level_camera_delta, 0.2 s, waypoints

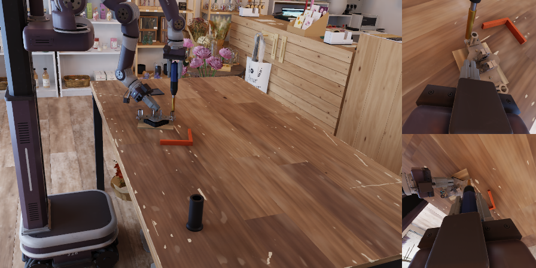R -83 439 1614, 1 100 4, 99 0 -16, 35. L -163 609 1640, 73 58 -37, -45 0 -89, 3. Base. Camera 1426, 3 40 91, 100 -7 0

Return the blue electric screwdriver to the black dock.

R501473499500500500489 L495471503500500500537 B500500500
